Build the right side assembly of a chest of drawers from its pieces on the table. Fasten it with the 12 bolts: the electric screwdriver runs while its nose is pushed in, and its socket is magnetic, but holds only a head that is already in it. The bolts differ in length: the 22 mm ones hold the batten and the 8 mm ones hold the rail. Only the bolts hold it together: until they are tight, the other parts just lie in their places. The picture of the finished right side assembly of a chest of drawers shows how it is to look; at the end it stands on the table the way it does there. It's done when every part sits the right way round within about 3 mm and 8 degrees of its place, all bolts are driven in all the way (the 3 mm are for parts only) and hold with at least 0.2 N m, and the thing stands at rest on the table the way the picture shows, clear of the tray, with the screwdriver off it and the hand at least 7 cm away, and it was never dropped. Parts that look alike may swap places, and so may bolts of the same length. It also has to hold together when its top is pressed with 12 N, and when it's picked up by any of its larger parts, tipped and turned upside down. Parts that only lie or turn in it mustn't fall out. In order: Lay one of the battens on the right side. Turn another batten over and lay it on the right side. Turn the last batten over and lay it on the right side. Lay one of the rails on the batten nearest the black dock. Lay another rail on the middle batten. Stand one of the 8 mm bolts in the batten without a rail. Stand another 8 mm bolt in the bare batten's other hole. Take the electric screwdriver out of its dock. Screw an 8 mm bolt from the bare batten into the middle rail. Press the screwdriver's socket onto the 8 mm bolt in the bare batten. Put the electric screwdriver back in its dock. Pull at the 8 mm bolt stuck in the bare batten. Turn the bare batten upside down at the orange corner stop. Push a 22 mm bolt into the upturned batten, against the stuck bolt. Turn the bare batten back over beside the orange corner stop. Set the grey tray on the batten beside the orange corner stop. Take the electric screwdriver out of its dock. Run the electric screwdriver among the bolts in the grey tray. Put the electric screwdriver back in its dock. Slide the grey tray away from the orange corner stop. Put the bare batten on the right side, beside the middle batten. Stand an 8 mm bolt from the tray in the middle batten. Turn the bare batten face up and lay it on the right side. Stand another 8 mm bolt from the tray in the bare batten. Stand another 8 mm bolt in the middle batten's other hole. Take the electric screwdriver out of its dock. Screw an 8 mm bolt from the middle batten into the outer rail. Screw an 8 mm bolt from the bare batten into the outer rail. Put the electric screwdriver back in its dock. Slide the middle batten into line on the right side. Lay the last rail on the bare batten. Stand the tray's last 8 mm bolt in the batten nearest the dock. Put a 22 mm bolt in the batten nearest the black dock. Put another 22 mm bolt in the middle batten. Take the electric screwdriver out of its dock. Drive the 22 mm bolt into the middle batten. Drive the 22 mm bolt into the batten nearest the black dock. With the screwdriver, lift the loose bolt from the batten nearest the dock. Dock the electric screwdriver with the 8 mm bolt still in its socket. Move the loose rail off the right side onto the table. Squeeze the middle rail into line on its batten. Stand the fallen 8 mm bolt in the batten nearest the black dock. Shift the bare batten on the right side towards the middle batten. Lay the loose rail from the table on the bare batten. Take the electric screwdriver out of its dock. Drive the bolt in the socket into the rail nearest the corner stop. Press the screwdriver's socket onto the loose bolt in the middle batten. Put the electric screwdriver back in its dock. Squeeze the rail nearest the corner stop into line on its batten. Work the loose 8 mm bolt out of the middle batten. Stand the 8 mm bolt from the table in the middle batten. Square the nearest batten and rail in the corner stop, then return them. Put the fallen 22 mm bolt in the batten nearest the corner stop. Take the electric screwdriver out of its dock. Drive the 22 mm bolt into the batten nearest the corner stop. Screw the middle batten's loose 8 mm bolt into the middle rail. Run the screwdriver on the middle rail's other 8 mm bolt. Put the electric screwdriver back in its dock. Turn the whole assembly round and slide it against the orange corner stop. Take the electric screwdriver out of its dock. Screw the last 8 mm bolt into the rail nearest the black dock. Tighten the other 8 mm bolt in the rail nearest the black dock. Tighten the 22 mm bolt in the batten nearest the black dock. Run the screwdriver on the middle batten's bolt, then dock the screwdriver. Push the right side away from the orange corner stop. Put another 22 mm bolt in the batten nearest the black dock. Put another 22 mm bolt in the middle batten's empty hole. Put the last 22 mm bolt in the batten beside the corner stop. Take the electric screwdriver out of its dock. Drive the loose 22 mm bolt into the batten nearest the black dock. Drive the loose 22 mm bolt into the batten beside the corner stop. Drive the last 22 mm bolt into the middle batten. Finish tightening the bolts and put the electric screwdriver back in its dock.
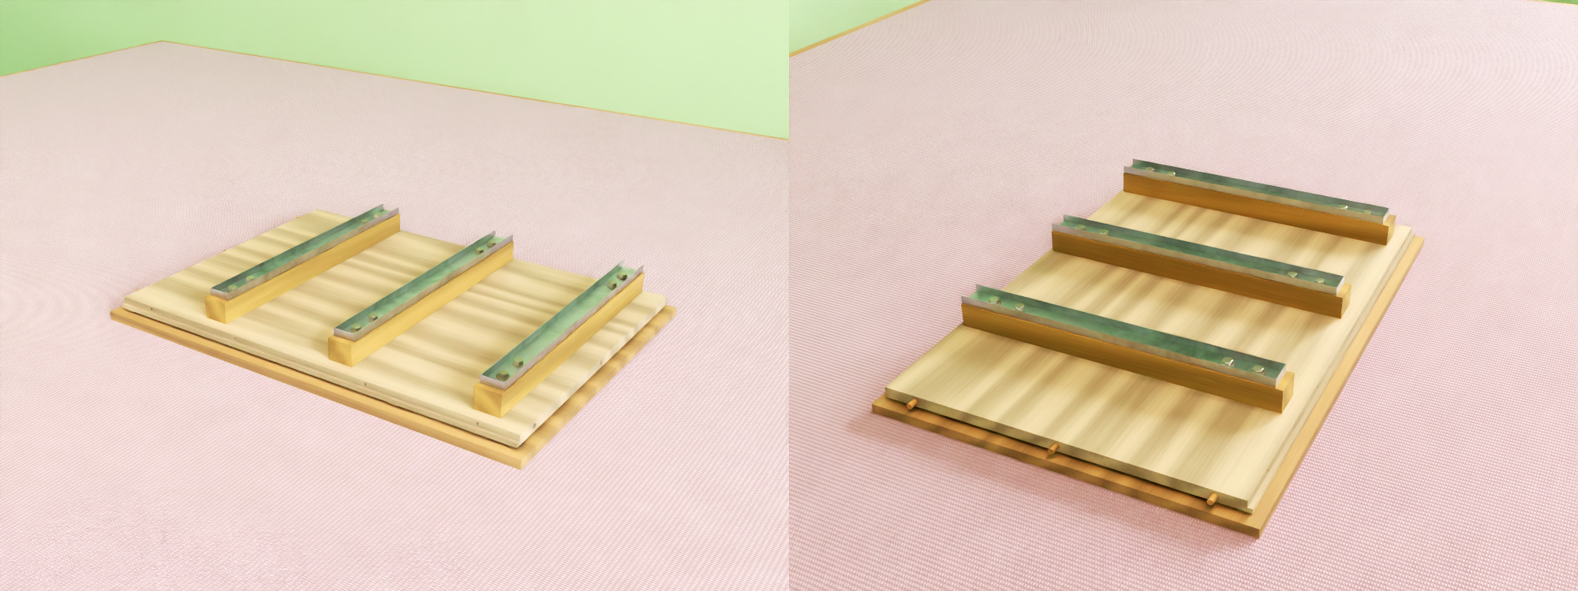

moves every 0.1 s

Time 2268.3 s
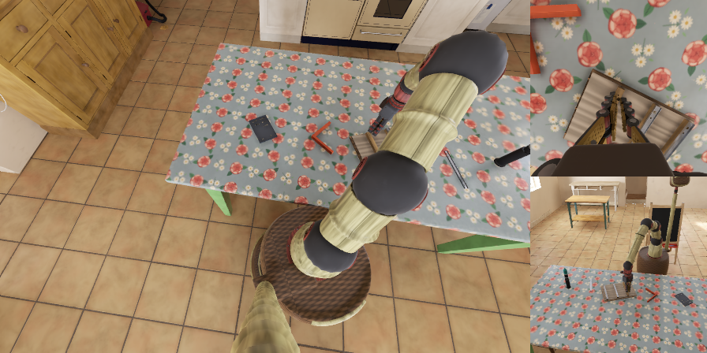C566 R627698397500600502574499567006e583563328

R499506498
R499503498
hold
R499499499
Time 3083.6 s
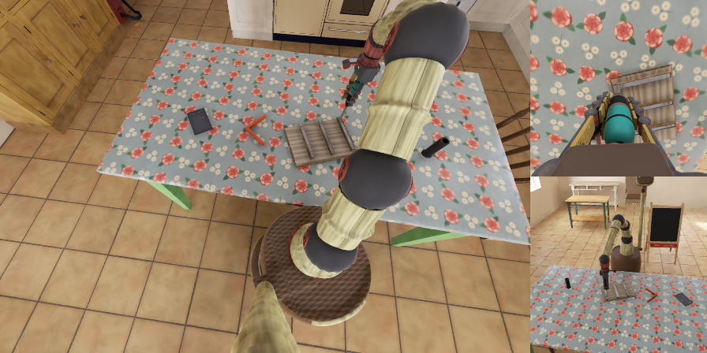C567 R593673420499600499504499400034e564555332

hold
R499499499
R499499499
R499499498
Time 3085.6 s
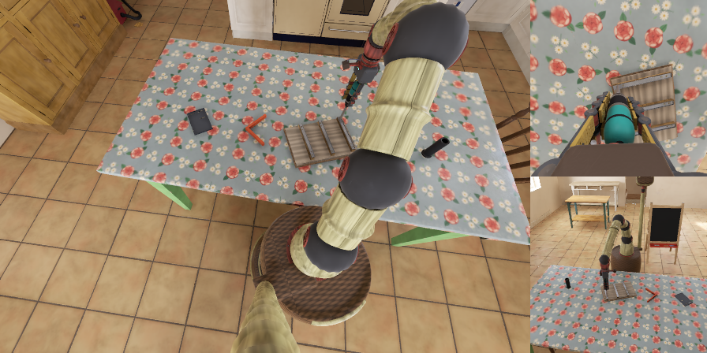C567 R593673420499600499504499400034e564555332

hold
hold
hold
hold
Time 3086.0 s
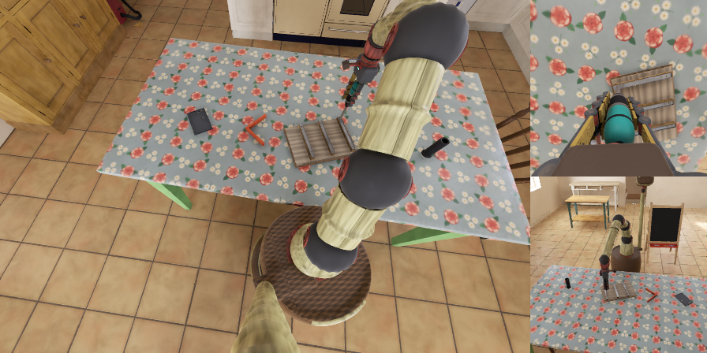C567 R593673420499600499504499400034e564555332

hold
hold
hold
hold
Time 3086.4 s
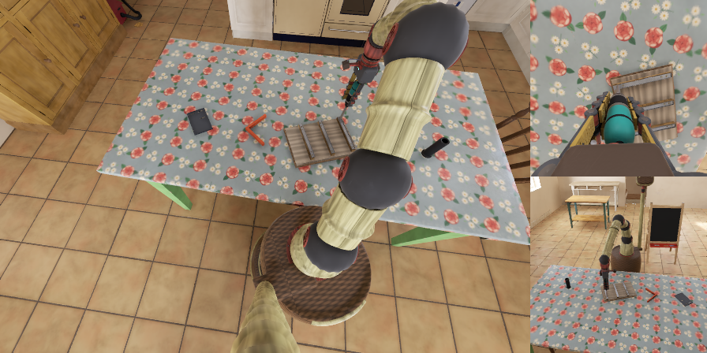C567 R593673420499600499504499400034e564555332

hold
hold
hold
R499495499
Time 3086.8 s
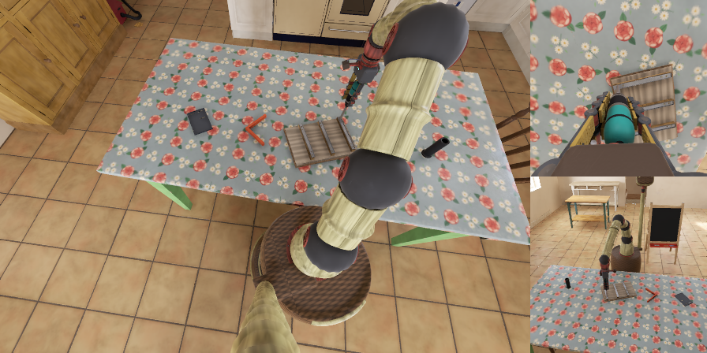C567 R593673420499600499504499400034e564555332

hold
hold
hold
R500498498
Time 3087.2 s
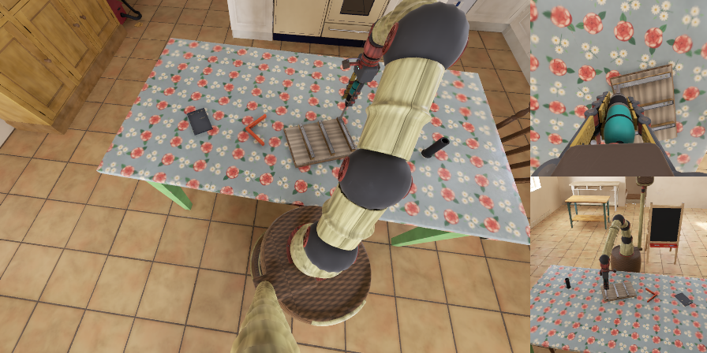C566 R593673420500600499504499400034e564555332

R500499498
R499499498
R499499498
R499499498
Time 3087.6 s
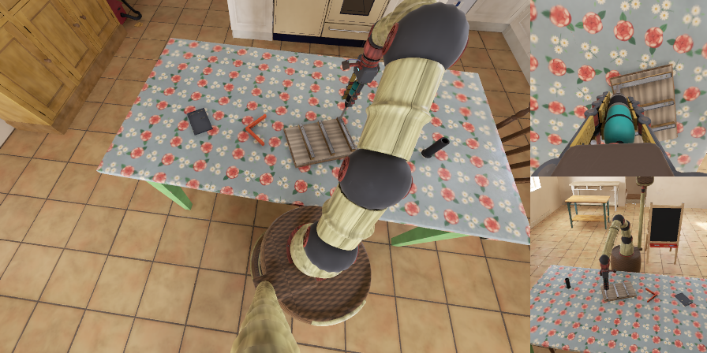C567 R593674419499600500504500400034e564555332

R499499499
R499497499
hold
hold
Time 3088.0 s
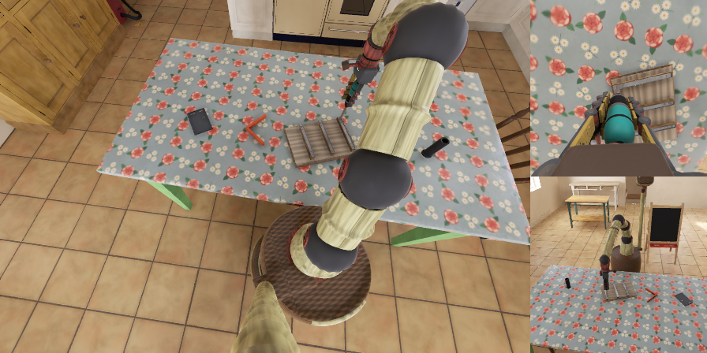C566 R593674420500600499504499400034e564555332

hold
hold
hold
hold
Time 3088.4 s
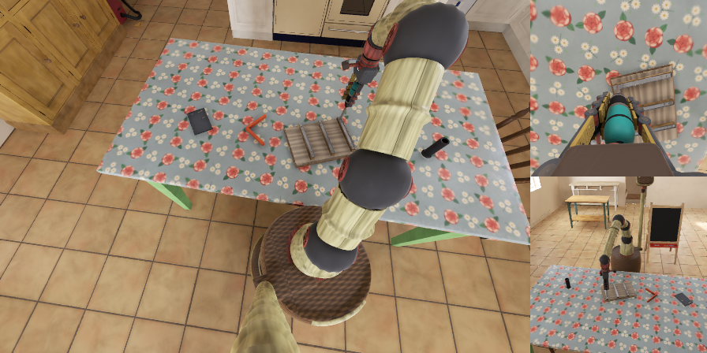C566 R593674419500600500504500400034e564555332

hold
hold
hold
hold
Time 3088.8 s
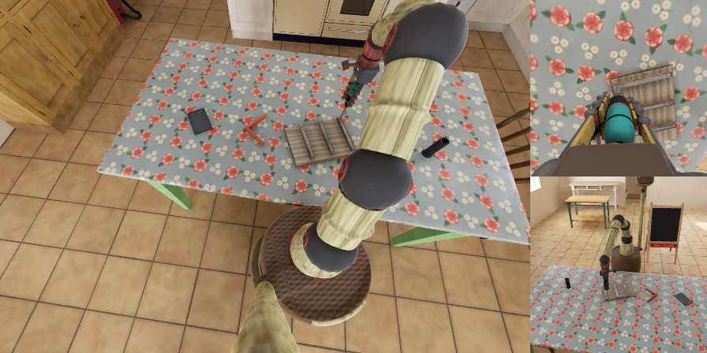C567 R593674419500600500504500400034e564555332

hold
hold
hold
hold
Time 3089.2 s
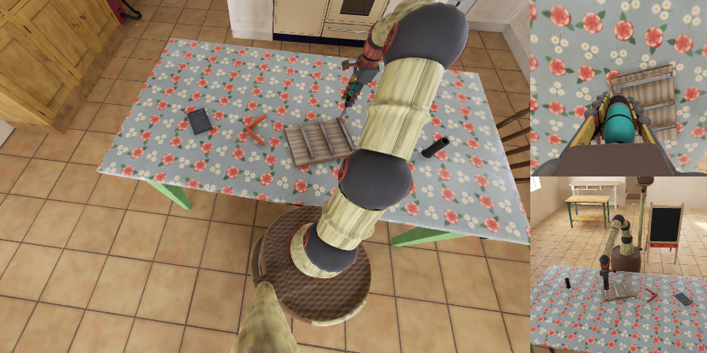C567 R593674419500600500504500400034e564555332

hold
hold
hold
hold
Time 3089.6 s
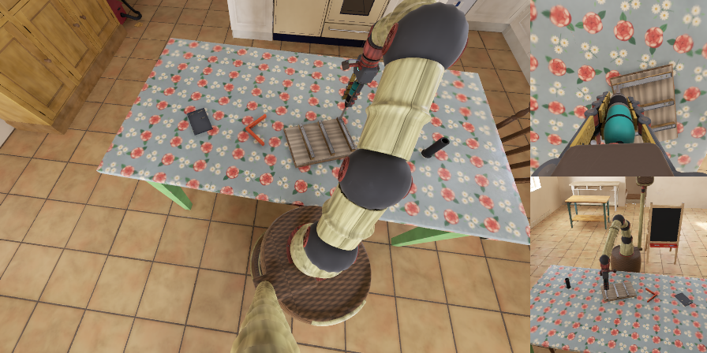C567 R593674419500600500504500400034e564555332

hold
hold
hold
hold
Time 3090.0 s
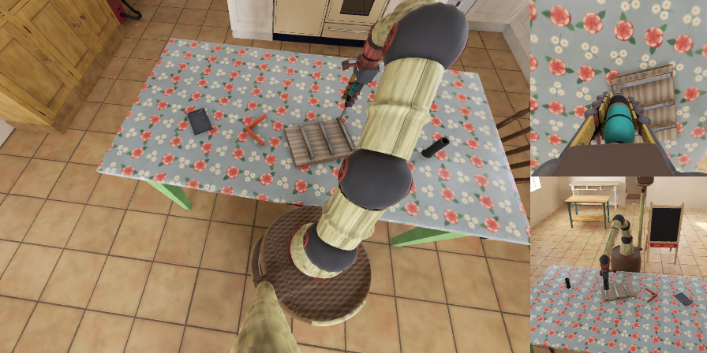C567 R593674419500600500504500400034e564555332

hold
hold
hold
hold
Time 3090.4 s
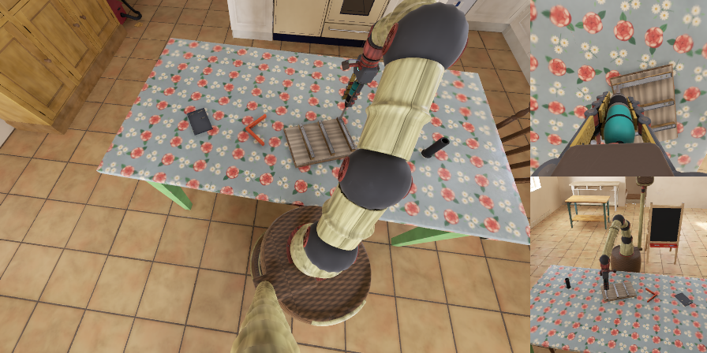C567 R593674419500600500504500400034e564555332

hold
hold
hold
hold
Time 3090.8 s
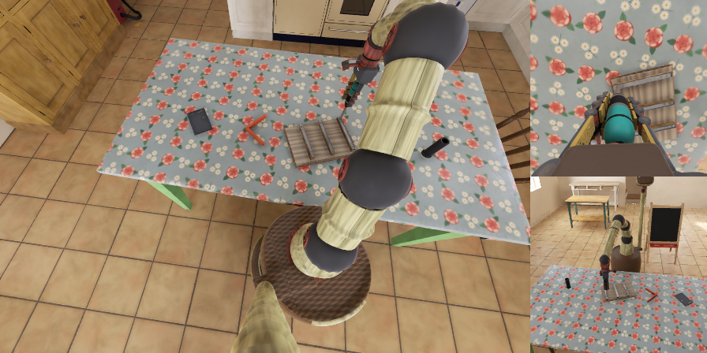C567 R593674419500600500504500400034e564555332

hold
hold
hold
hold
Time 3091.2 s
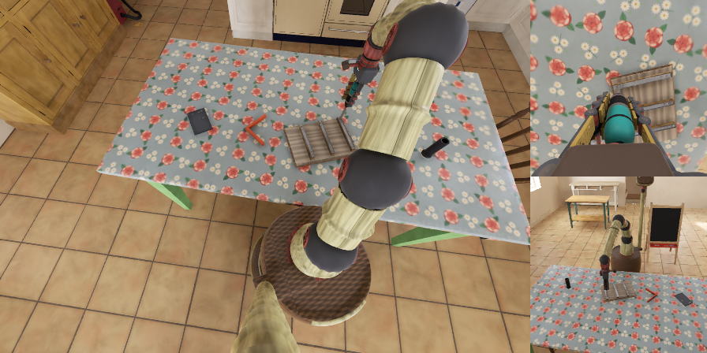C567 R593674419500600500504500400034e564555332

hold
hold
hold
hold
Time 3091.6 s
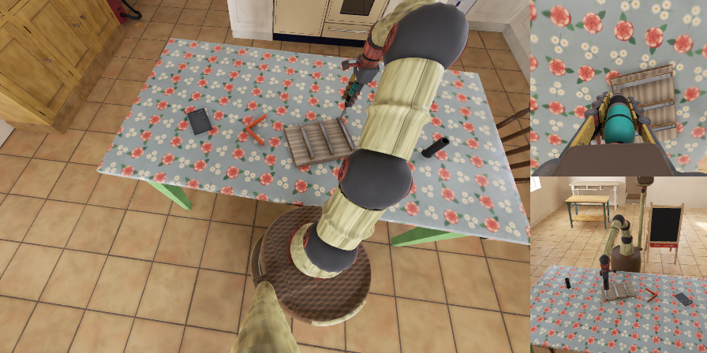C567 R593674419500600500504500400034e564555332

hold
hold
hold
hold
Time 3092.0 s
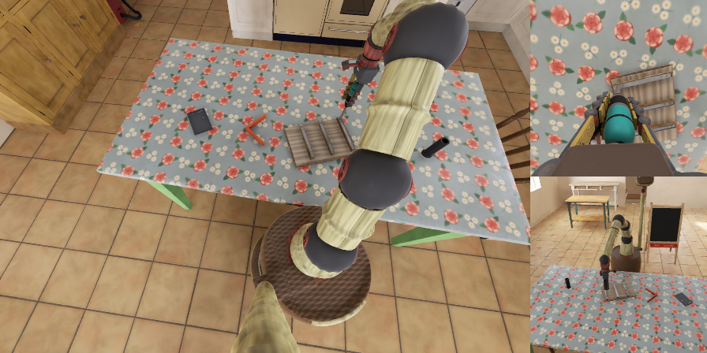C567 R593674419500600500504500400034e564555332

hold
hold
hold
hold
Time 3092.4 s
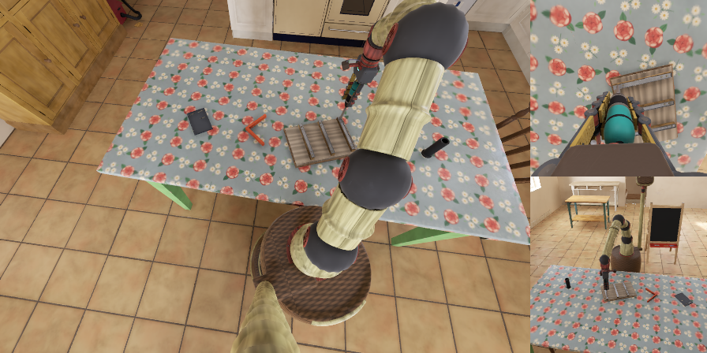C567 R593674419500600500504500400034e564555332

hold
hold
hold
hold
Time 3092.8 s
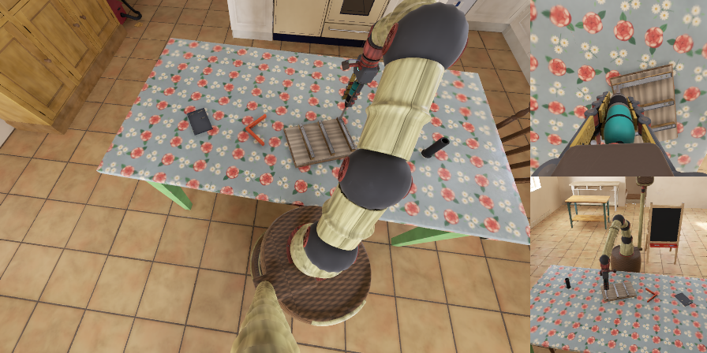C567 R593674419500600500504500400034e564555332

hold
hold
hold
hold
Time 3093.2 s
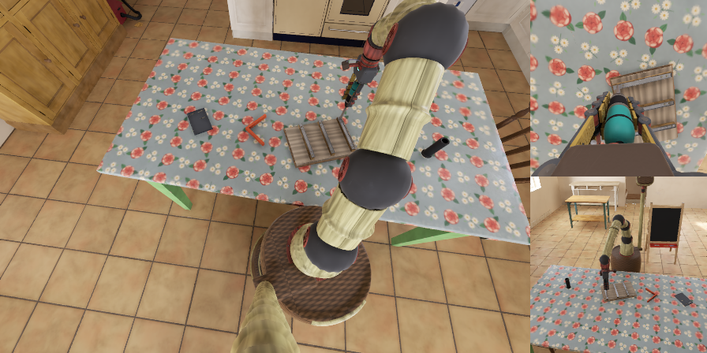C567 R593674419500600500504500400034e564555332

hold
hold
hold
hold
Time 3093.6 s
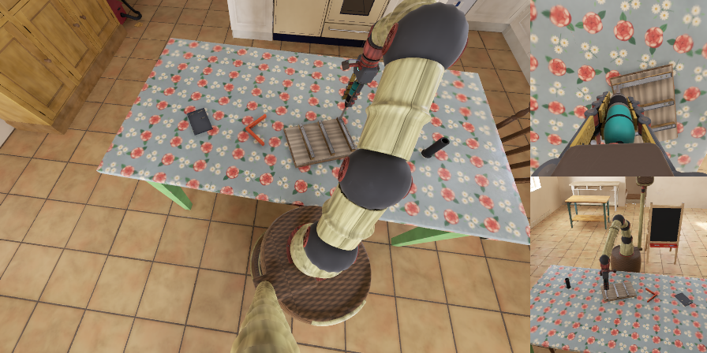C567 R593674419500600500504500400034e564555332

hold
R500496498
R500495498
R499493499
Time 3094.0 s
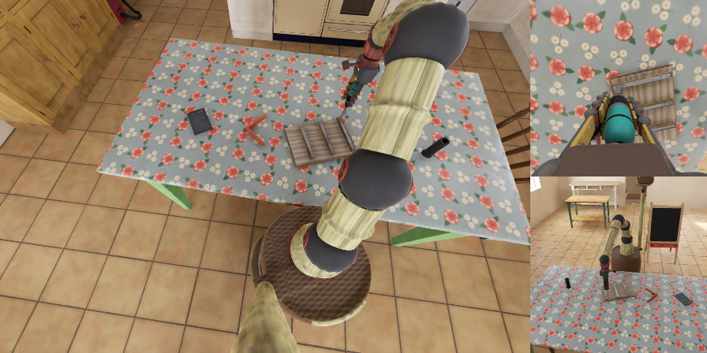C567 R593673419499600500504500400034e564555331

R499492499
R499492499
R500493498
R499493498
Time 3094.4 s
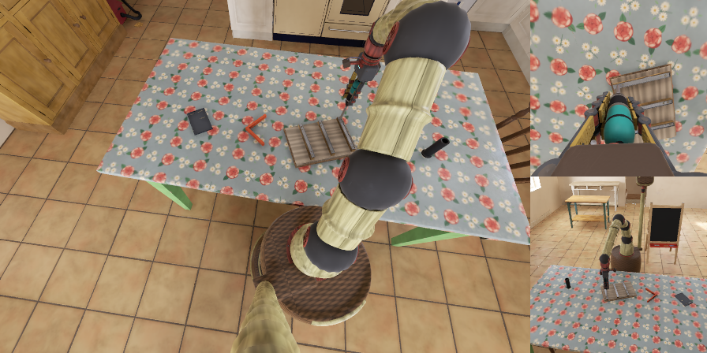C567 R593671419500600499504500400034e564554331

R498492498
R493492497
R486491495
R478491492
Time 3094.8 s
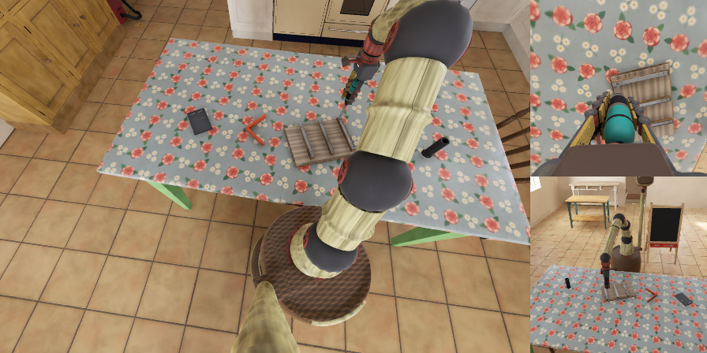C567 R590669418499600500504500400034e562553329

R471491489
R465494487
R461496486
R460498486
